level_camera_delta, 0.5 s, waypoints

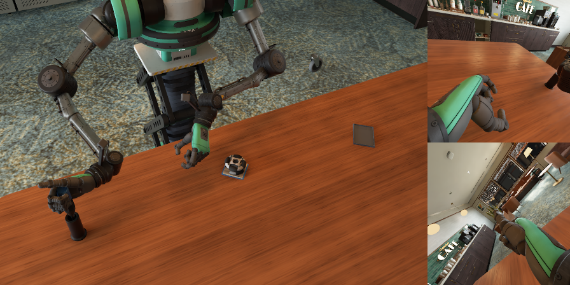R -381 845 601, 3 -5 -100, -100 -8 -3, 0, tips 65 95 80, 22 42 75, 5 41 74, -11 38 72, -29 49 76. L -97 939 865, -66 71 -26, -38 -1 93, 25, tips 17 -19 106, 17 -74 108, 7 -44 74, -10 -40 66, -22 -39 60. Base. Camera 1810, 1 70 71, 100 -2 0

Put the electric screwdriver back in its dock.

R500513501501500500500t499501500i500501497m500502495r500501496l500500499 L500500500500500500501t500500500i500500499m500500499r500499499l500500500
